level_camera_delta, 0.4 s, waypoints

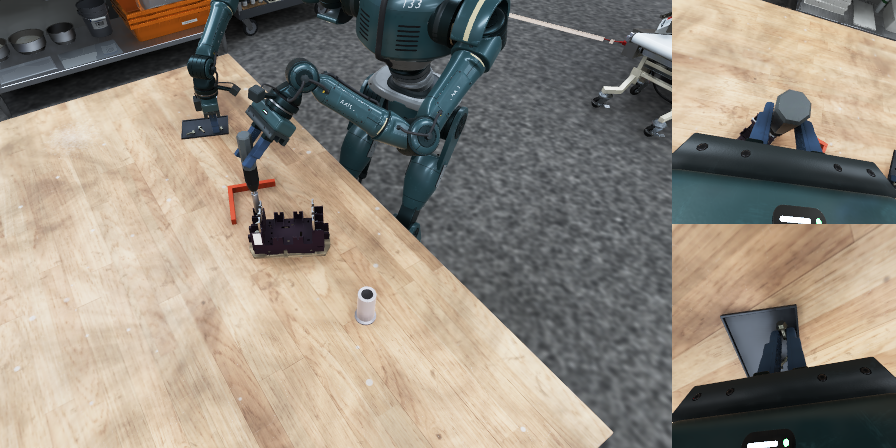R -388 876 1199, -1 100 1, 27 1 -96, 9. L -197 630 756, -61 69 -40, -55 0 84, 29. Base. Camera 1654, 0 75 67, 100 0 0

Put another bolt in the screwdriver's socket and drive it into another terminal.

R500502500499499499501 L500506500500500500471 B500500500
